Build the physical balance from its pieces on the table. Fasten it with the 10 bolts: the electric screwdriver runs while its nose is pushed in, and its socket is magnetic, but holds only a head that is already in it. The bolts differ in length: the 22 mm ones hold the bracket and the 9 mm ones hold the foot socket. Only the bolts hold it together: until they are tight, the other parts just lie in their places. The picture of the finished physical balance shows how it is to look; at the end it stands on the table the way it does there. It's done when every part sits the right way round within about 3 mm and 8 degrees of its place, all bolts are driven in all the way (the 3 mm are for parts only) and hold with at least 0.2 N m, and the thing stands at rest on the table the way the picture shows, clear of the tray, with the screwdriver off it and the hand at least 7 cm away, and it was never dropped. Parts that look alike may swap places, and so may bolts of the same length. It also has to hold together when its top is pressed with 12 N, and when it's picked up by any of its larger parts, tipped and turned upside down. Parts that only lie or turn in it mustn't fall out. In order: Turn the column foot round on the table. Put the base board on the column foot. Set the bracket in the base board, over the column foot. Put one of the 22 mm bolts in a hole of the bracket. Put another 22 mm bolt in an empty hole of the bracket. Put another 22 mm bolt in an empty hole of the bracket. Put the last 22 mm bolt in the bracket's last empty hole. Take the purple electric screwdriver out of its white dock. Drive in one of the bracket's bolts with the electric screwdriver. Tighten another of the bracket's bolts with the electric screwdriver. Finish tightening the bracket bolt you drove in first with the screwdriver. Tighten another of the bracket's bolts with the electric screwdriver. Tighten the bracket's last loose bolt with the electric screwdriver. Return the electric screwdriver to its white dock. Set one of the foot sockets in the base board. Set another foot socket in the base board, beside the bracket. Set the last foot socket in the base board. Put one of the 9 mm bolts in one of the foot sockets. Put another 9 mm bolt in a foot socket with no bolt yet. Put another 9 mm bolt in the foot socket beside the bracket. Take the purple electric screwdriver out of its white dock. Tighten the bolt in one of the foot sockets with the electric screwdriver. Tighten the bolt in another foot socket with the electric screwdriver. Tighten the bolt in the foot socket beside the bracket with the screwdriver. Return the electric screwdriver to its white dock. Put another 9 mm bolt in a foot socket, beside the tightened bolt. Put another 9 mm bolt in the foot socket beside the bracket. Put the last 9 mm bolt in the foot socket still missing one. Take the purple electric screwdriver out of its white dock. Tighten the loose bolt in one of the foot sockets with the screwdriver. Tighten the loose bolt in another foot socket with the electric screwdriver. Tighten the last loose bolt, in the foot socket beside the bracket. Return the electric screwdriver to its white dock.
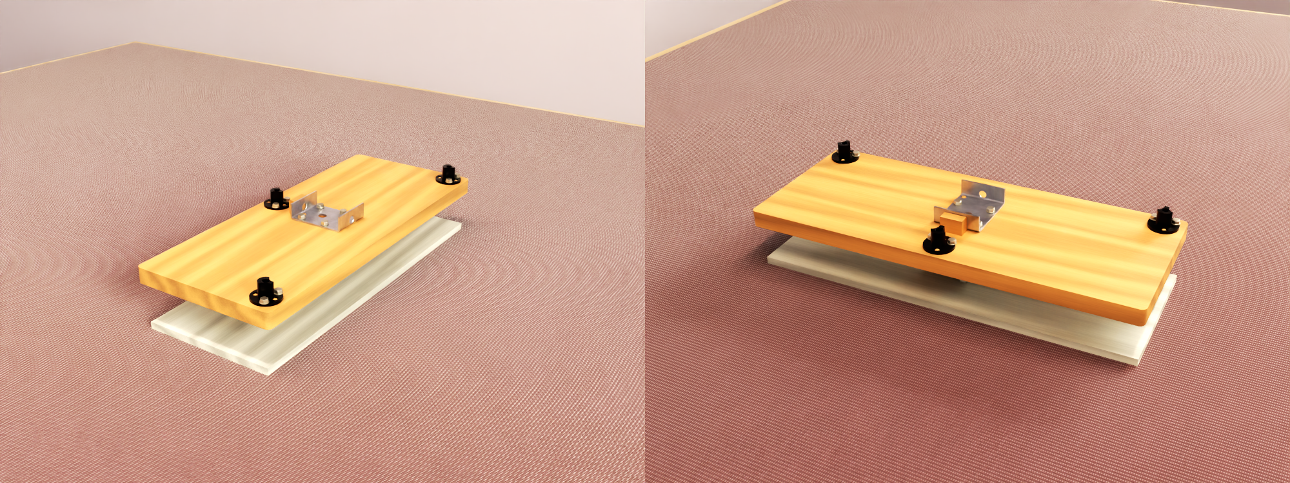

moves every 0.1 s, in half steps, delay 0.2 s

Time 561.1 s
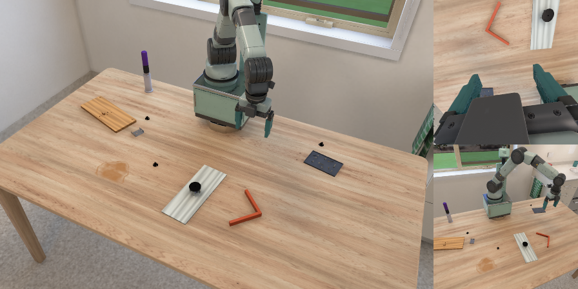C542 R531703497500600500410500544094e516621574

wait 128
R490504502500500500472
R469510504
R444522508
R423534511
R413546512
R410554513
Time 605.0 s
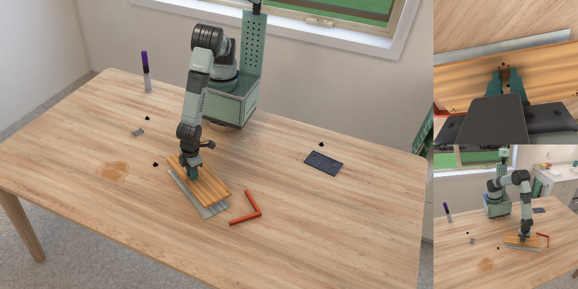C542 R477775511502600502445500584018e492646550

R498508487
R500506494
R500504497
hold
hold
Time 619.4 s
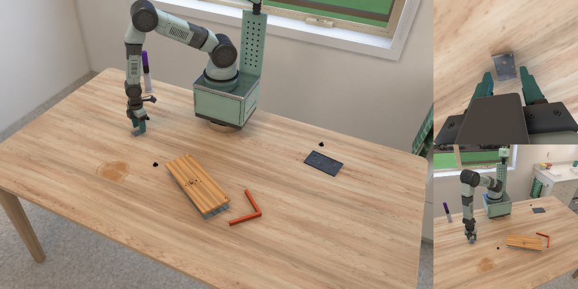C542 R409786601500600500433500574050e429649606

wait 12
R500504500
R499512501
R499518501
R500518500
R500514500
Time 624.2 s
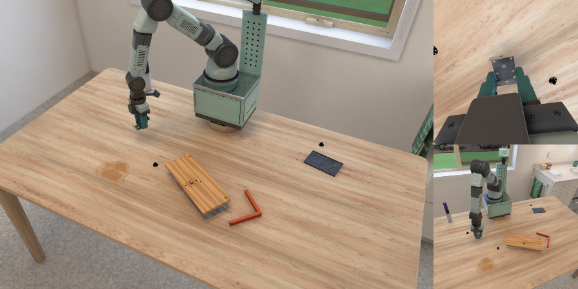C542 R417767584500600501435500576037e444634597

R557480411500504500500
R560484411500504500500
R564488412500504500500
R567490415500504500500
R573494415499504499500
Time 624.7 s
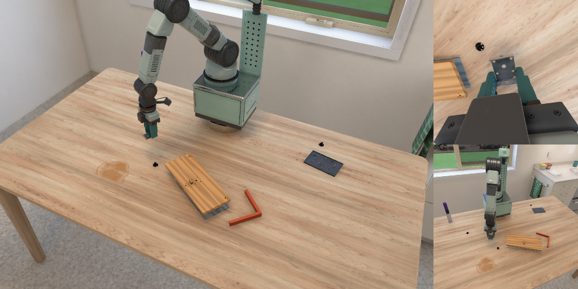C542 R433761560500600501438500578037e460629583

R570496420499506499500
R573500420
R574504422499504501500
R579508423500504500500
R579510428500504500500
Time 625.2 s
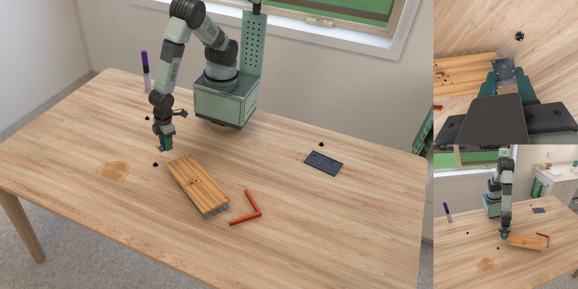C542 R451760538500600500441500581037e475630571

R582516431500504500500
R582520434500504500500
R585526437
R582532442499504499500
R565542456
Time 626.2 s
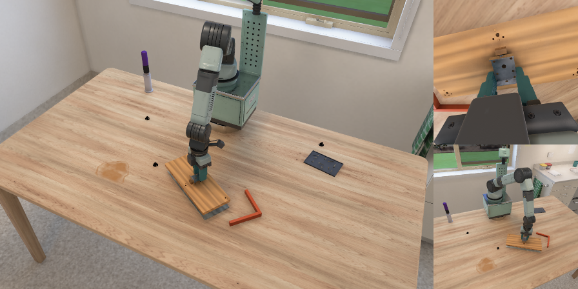C542 R485774512500600500446500584037e499644551

hold
hold
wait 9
R500504500
R500508500
R500508500
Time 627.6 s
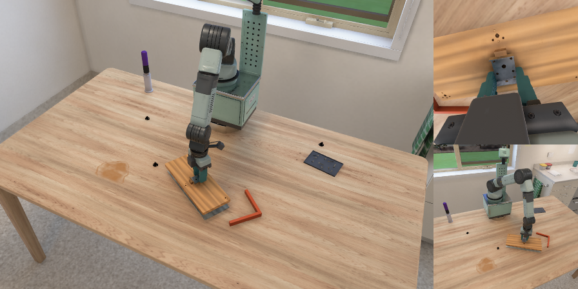C542 R485776512500600500446500584037e499646550

R500506500
hold
hold
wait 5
R500500500500500500514
R500500500500500500510
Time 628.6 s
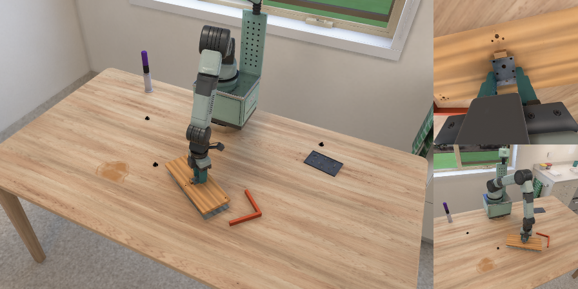C542 R485777512500600500446500584037e498647549

hold
hold
hold
hold
hold
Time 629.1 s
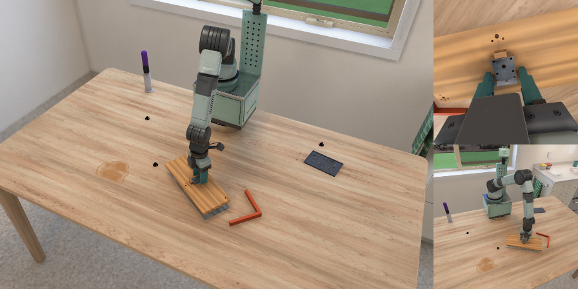C542 R485777512500600500446500584047e498647549

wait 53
R500498500
R500484500
R503466500
R516444504500498500500
R534430507501496499512
R559432510504494496500
R577442513505490494523
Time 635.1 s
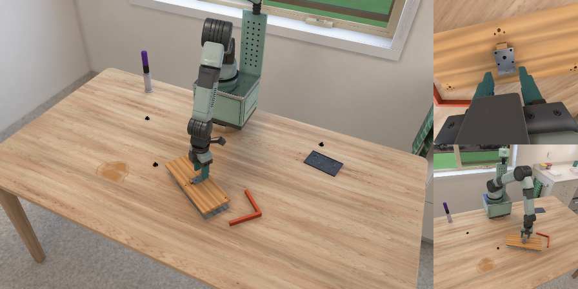C542 R487769512501600500445500583047e500642552

R591454516507488493500
R600464518508486491514
R603472518508486491500
R600478518507486493509
R601484517508486491500
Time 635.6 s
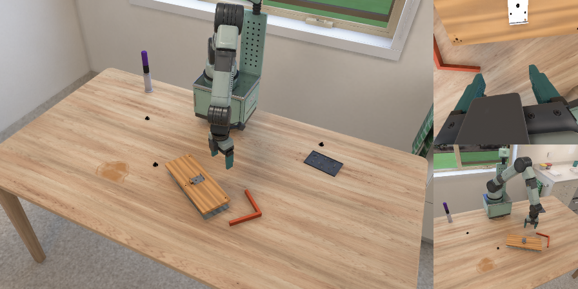C542 R509755516506600506437500577080e510632561

R601488517508484491505
R605492515508484491500
R605494515508486491500
R605498515508486491500
R604500514508486491500
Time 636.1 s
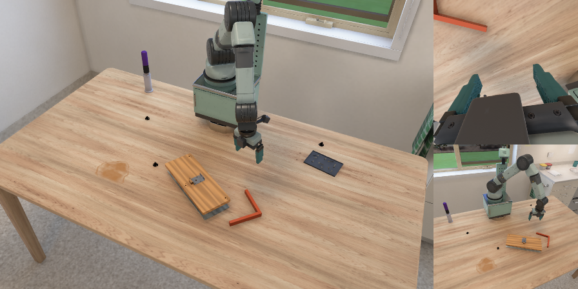C542 R536752521512598514427500568094e520630563

R604502514508486494500
R604506514508486494500
R601508514507488493500
R601508517507488493500
R604512519508488494500
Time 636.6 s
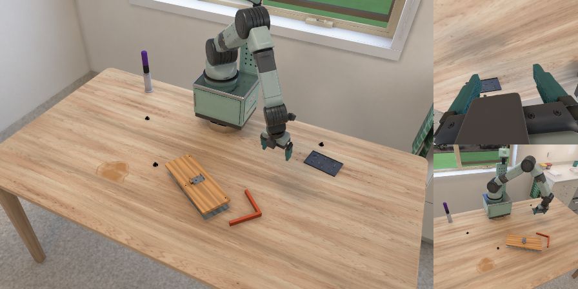C542 R563752525516596523419499558094e531635562

R604516519508488494500
R603520521508488494500
R602522522507488495500
R600526524507490495500
R597530524507490495500
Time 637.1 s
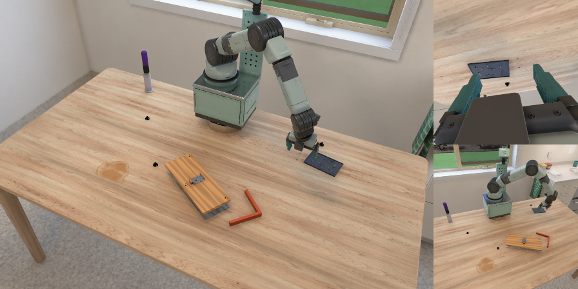C542 R590756530517593531413500549094e543645560

R590538523506492497500
R582546523506492497500
R557546517
R533542511
R513526504500500497500
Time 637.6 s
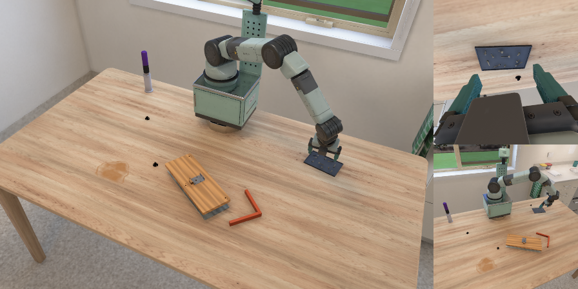C542 R613766536517591538409499542094e556660559

hold
hold
hold
hold
hold
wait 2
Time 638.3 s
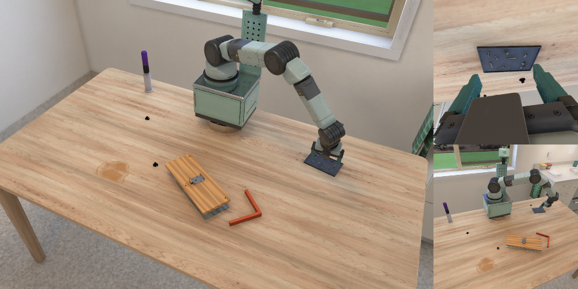C542 R616770537518591539409500541094e559666558

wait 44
R501498499500500500460
R507490501507500498460
R516482506517502494460
R528486514530506484460
R540494518544508478460
R548512522551508474461
R551530522553508472500
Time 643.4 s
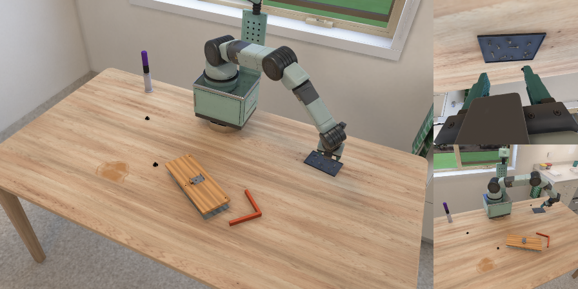C542 R620768539525582551410500544056e558670555

R540550518543508477500
R527562511532506483500
R517558508518504489500
R507548504
R503526500
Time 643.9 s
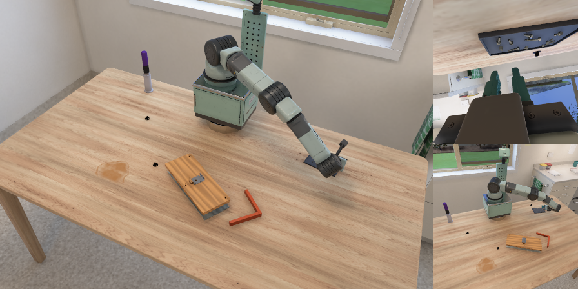C542 R631778543542552575413500549024e557705551

hold
hold
hold
hold
hold
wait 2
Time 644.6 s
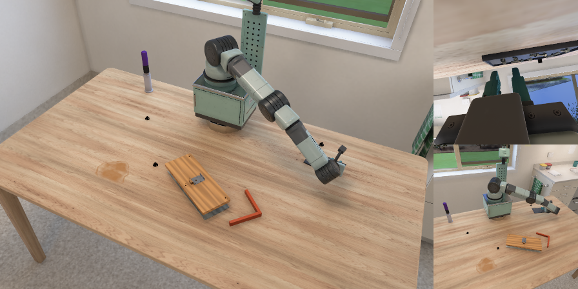C542 R631783543543550575413500549024e558717554

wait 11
R500500500501500499493
R500506500
R499514501500500500493
R499518501500500500494
R499516501
R499510501
hold
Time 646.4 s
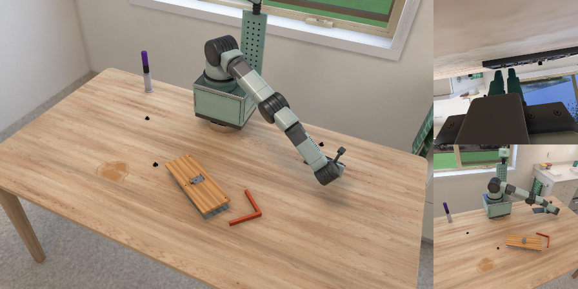C542 R631785543543550575413500549011e558721556

hold
R500500500500500500496
hold
R500500500500500500497
hold
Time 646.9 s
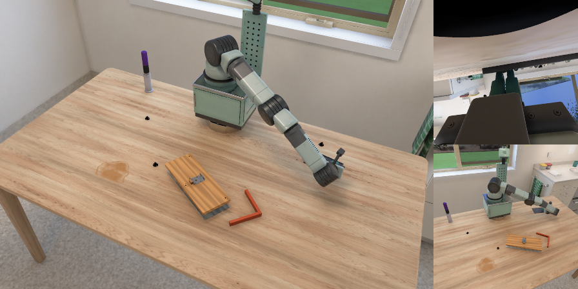C542 R631786544543550575413500549007e558724557

hold
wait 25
R501490499
R500474500
R488456495497502503500
R470444489493502505500
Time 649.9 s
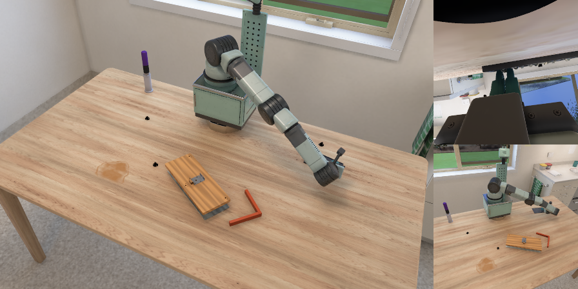C542 R631785544543550575413500549006e558723556

R452438481490504505500
R432442476488506508500
R414448470485508511500
R405456470482508514500
R402464470481510515500
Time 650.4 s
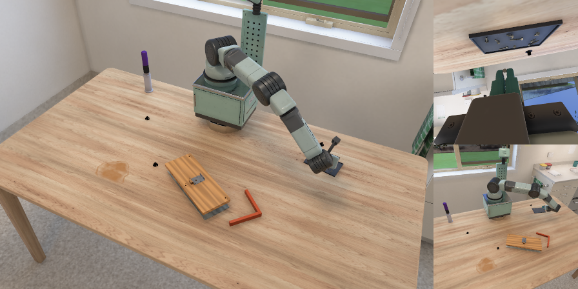C542 R619771539544557569415500553006e549692546

R400470471481510515500
R400474471481510515500
R398478472480510517500
R400480476481510518500
R397482476480510519500
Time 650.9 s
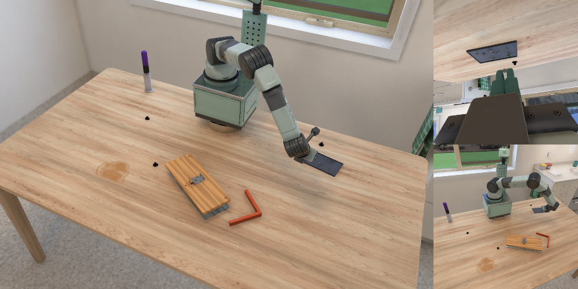C542 R594762531541574553421500561006e534664545

R396484478478512521500
R394486479478512521500
R393488478480512522500
R396492478478512524500
R396494478477514525500
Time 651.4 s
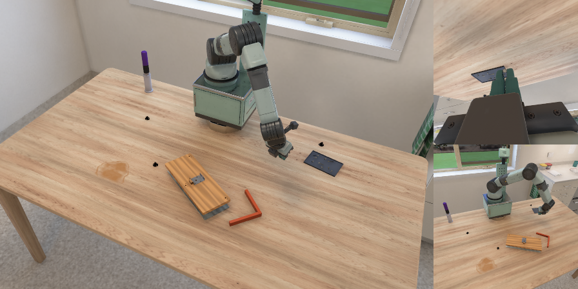C542 R566758525532589534428499569006e525645552

R397496479479514526500
R394498476477514528500
R394500476479514529500
R394502476479516529500
R391506477480516531500
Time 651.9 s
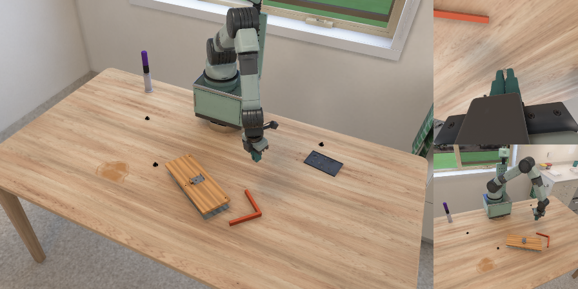C542 R539757519513598512438499578006e522634560

R396508475482514529500
R394510474483514531500
R397512474483514531500
R398516475483514531500
R397524474486512530500
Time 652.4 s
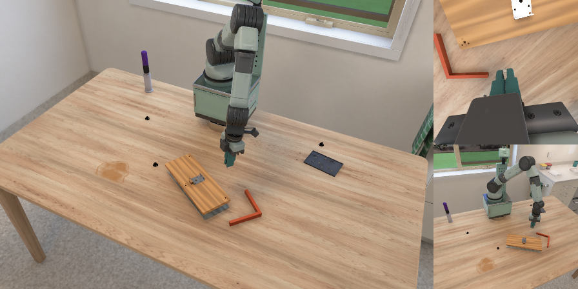C542 R511758513488599495449498586006e526633562

R401530475487512529500
R413536477488510525500
R438542484492508517500
R464544492496504510500
R484536496497502506500
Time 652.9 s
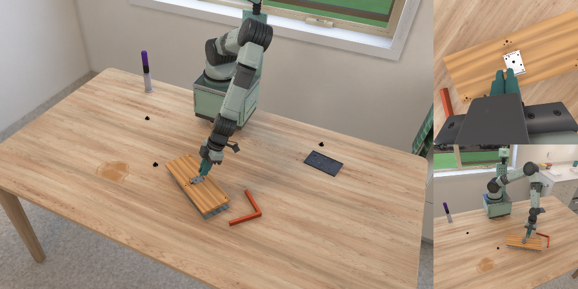C542 R486766507464592486459498591006e533644556

R494524500
R500512500
hold
hold
hold
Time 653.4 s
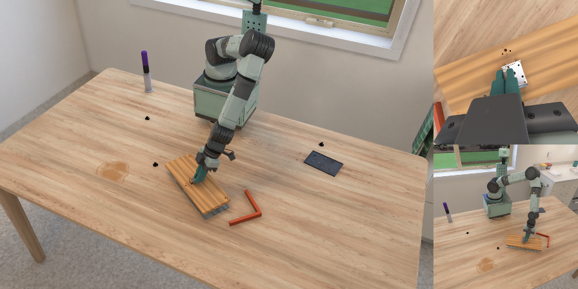C542 R482772506460591485461498592006e535652551

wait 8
R503502500
hold
R501504499
R500506500
R500508500
R500508500
